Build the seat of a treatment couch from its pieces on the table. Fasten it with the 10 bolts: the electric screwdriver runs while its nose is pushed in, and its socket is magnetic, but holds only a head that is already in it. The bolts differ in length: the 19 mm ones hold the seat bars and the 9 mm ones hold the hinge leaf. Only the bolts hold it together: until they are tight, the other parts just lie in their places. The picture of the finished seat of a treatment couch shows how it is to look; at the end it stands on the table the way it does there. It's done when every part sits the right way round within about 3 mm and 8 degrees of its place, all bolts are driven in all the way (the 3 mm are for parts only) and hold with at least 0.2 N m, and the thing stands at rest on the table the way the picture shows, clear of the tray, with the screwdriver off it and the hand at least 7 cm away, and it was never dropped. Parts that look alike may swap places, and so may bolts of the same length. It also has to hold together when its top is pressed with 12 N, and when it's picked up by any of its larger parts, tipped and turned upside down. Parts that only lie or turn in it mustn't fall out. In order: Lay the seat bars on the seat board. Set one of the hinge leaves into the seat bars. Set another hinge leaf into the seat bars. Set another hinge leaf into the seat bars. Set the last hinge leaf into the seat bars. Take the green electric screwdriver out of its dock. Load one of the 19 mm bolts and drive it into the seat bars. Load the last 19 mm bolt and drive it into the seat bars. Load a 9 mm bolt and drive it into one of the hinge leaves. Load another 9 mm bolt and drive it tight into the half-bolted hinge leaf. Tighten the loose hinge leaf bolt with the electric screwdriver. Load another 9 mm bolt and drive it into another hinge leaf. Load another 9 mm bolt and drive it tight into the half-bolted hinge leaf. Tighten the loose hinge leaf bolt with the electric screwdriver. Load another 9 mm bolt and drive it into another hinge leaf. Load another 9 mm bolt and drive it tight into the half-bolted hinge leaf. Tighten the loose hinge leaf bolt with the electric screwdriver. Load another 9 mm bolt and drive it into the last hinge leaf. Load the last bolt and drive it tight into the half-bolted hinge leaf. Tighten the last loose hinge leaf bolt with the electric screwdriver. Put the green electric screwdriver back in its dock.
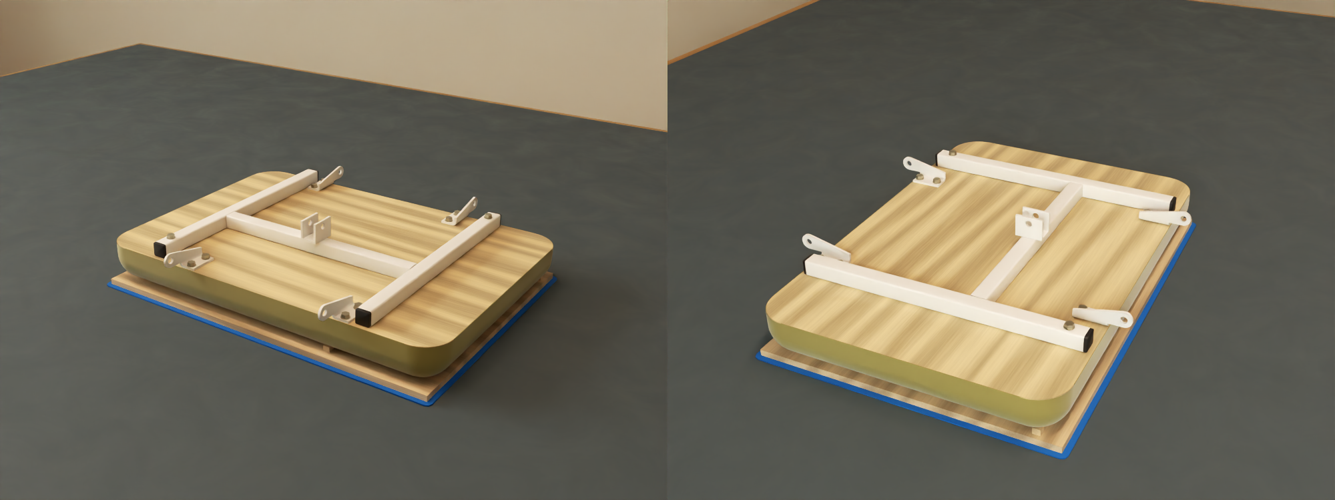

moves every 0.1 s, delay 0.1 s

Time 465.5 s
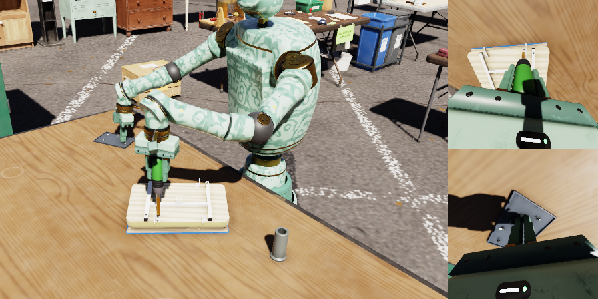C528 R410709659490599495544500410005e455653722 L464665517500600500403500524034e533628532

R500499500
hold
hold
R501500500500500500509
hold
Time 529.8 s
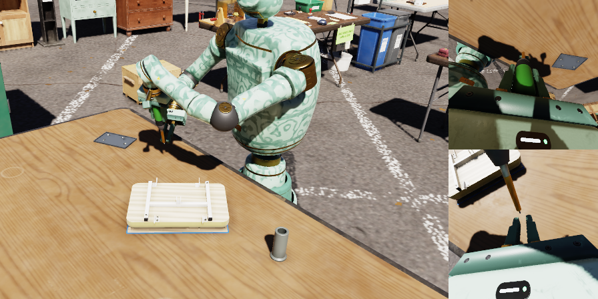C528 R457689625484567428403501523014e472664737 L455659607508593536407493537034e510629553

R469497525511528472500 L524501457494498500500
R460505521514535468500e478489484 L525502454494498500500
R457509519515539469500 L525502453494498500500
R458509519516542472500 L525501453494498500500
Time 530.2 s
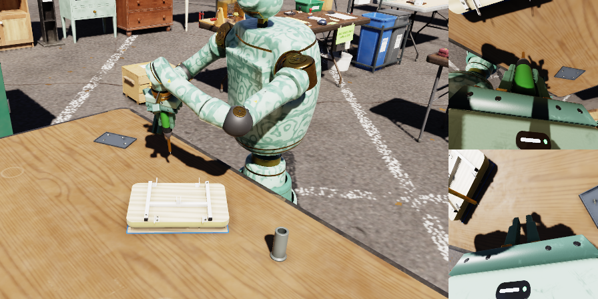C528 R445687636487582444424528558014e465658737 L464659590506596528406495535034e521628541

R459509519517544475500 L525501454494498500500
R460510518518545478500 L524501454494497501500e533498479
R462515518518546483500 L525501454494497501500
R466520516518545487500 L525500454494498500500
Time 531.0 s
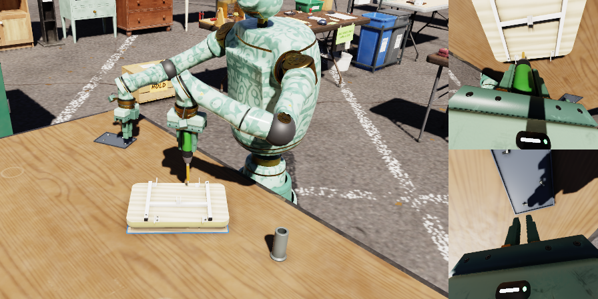C528 R415701649500600497543503590014e450648715 L484660552502599512404499528034e550625524

L526500456494498501500
L524500458494498501500
R501500501 L521502463495498500500
L516503471496498500500
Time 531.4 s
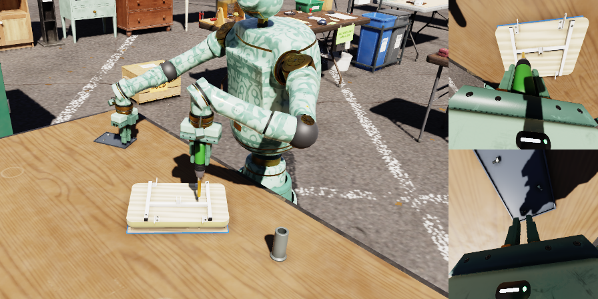C528 R414705650500600500549500587014e450649713 L495661533500600504403499525034e564624522

R500500500 L510505481
L506507489
R500499500
hold
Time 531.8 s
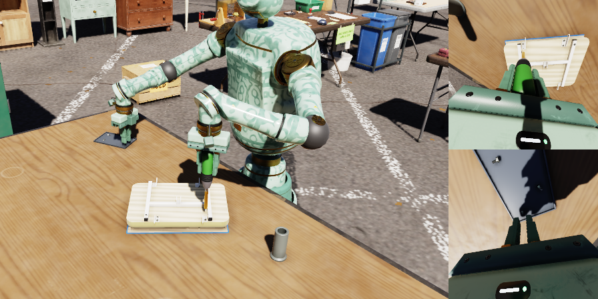C528 R414705650500600500549500587014e450650713 L500663524500600500403500523034e570624521

hold
hold
L501499500
hold
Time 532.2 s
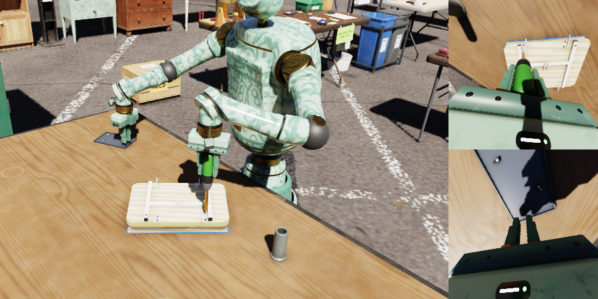C528 R414705650500600500549500587014e450649713 L500664524500600500403500523034e570624521

hold
L500498501499500500500
hold
hold
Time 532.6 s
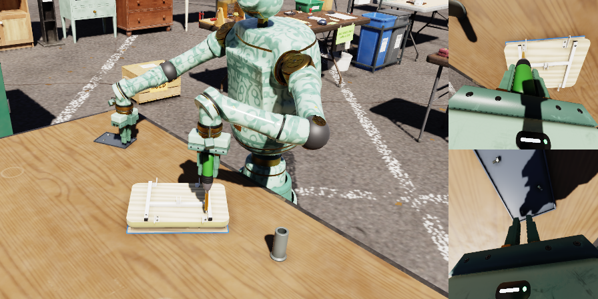C528 R414705650500600500549500587014e450649713 L500664524500600500403500523034e570624521

L501499500
hold
hold
hold
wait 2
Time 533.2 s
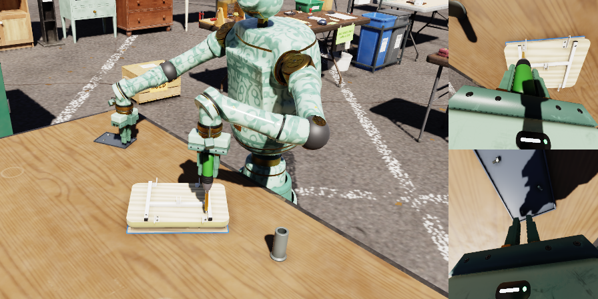C528 R414705650500600500549500587014e450649713 L500664523500600500403500523034e570624521

hold
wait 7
L500499500
L500501499
L500502498
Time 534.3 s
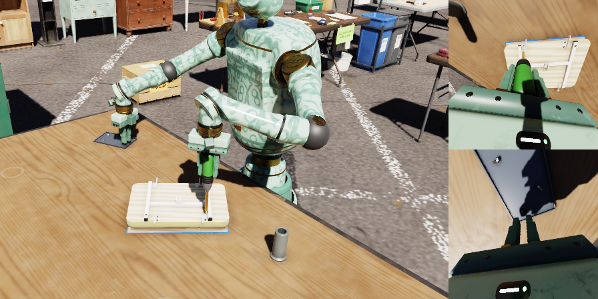C528 R414705650500600500549500587014e450649713 L500664523500600500403500523034e570624521

L500502498
L500502499
L500502499
L500501499
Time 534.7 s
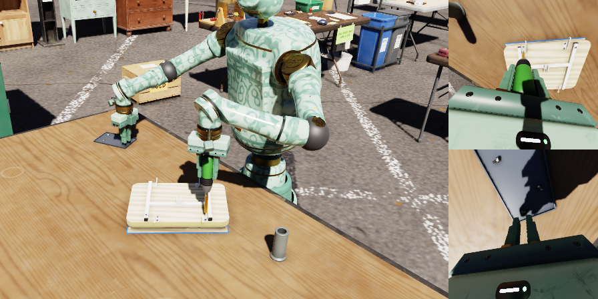C528 R414705650500600500549500587014e450649713 L499665522500600500403500523034e570625522

L500501500
hold
hold
L501499500
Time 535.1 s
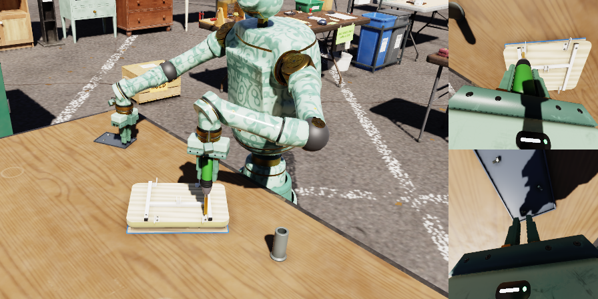C528 R414705650500600500549500587014e450649713 L499666522500600500403500523034e570626522

L501500500
hold
L500499501
L500499501
hold
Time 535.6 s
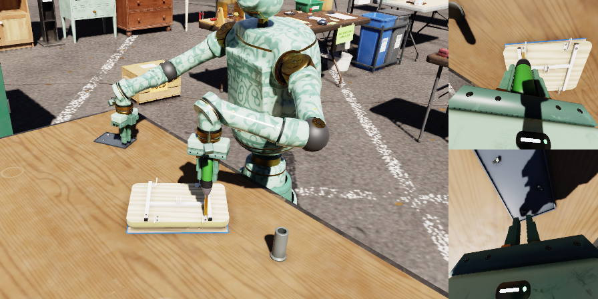C528 R414705650500600500549500587014e450649713 L499667522500600500403500523034e570626522

L501500500
hold
hold
L500499500
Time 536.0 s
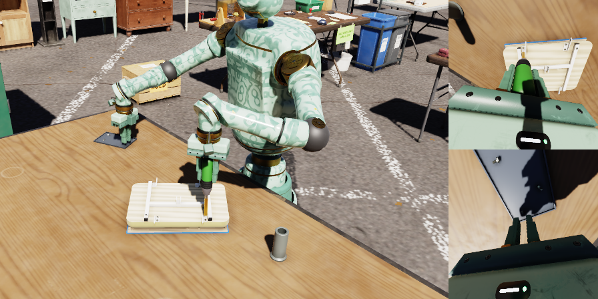C528 R414705650500600500549500587014e450649713 L499667522500600500403500523034e570626522

L500500500
hold
L500500501
L500500501
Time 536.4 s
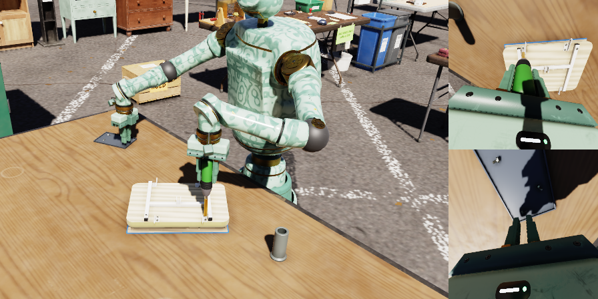C528 R414705650500600500549500587014e450649713 L499668522500600500403500523034e570626522

hold
L501499500
L501499500
hold
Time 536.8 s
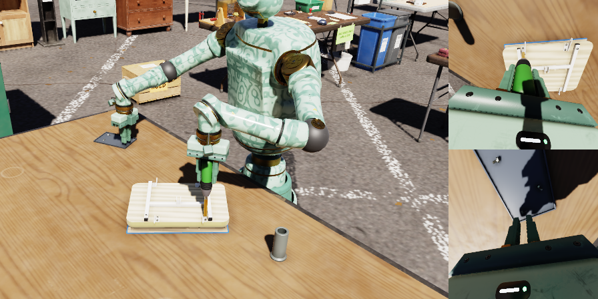C528 R414705650500600500549500587014e450649713 L499668522500600500403500523034e570627522

L500499501
L500500501
hold
hold
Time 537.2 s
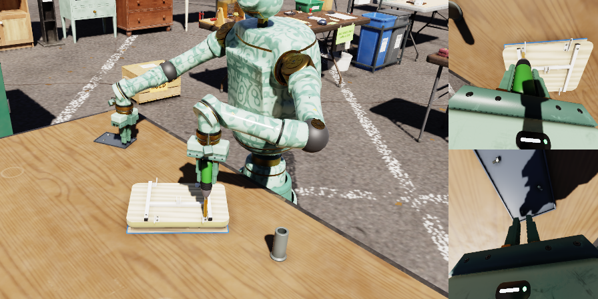C528 R414705650500600500549500587014e450649713 L499669522500600499403500523034e570627522

hold
hold
hold
hold
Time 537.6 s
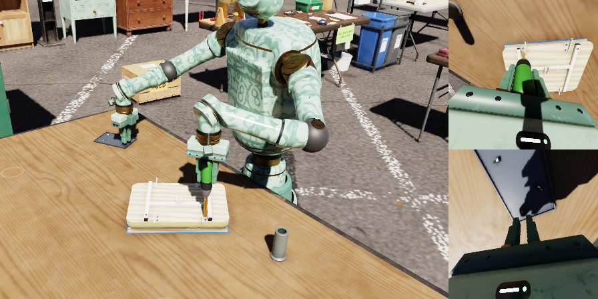C528 R414705650500600500549500587014e450649713 L499669522500600499403500523034e570627522

hold
hold
hold
hold
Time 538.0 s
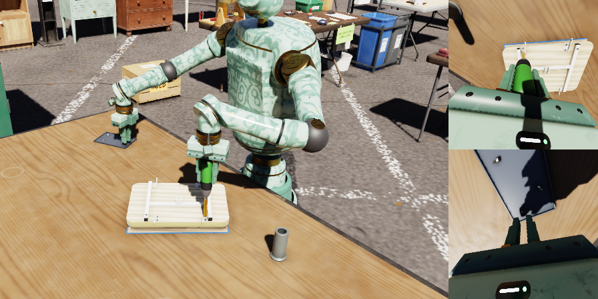C528 R414705650500600500549500587014e450649713 L499669522500600499403500523034e570627522

L501500500
L501501500
L501502500
L500504500
